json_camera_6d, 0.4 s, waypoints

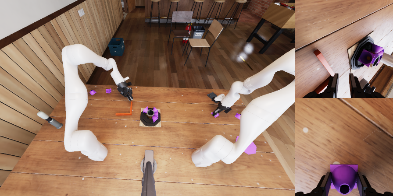R 582 126 914, 0 61 79, 86 -40 31, 46. L -147 -4 918, 49 84 23, 73 -26 -63, 20. Camera 819, 0 -62 -79
{"right": {"position": [0.582, 0.126, 0.914], "rotation": [-0.510, -0.679, 0.527, 0.860, -0.404, 0.312], "gripper": 0.046}, "left": {"position": [-0.147, -0.004, 0.918], "rotation": [0.469, -0.474, 0.746, 0.735, -0.260, -0.627], "gripper": 0.020}}

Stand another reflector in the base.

{"right": {"position": [0.581, 0.127, 0.915], "rotation": [-0.512, -0.679, 0.526, 0.859, -0.402, 0.317], "gripper": 0.041}, "left": {"position": [-0.226, -0.038, 0.942], "rotation": [0.134, -0.536, 0.833, 0.935, -0.209, -0.285], "gripper": 0.023}}
